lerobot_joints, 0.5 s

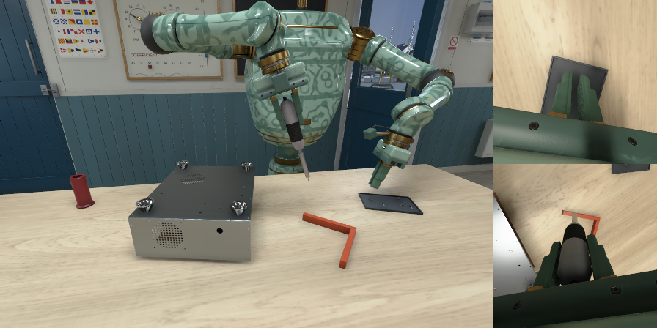R joints 93 51 -90 111 -111 83 50, 460 -162 265, 7 32 -94, 25 91 33, 31. L joints 62 37 -84 95 96 -79 148, 431 117 68, -6 -28 -96, -94 35 -5, 9. Torso joints 363. Base. Camera 980 -356 364, -92 15 -35, 16 99 -1
{"right_j1.pos": 93.0, "right_j2.pos": 50.6, "right_j3.pos": -90.4, "right_j4.pos": 110.8, "right_j5.pos": -110.5, "right_j6.pos": 83.0, "right_j7.pos": 50.3, "right_grip.pos": 29, "left_j1.pos": 62.1, "left_j2.pos": 36.6, "left_j3.pos": -83.6, "left_j4.pos": 95.5, "left_j5.pos": 96.0, "left_j6.pos": -79.0, "left_j7.pos": 148.0, "left_grip.pos": 8, "t1.pos": 363.1, "forward.pos": 0.0, "left.pos": 0.0, "turn_left.pos": 0.0}

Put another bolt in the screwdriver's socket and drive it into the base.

{"right_j1.pos": 105.4, "right_j2.pos": 51.5, "right_j3.pos": -101.0, "right_j4.pos": 98.2, "right_j5.pos": -113.5, "right_j6.pos": 99.0, "right_j7.pos": 30.8, "right_grip.pos": 0, "left_j1.pos": 64.0, "left_j2.pos": 31.5, "left_j3.pos": -91.1, "left_j4.pos": 94.1, "left_j5.pos": 87.4, "left_j6.pos": -88.3, "left_j7.pos": 156.3, "left_grip.pos": 9, "t1.pos": 363.2, "forward.pos": 0.0, "left.pos": 0.1, "turn_left.pos": 0.0}
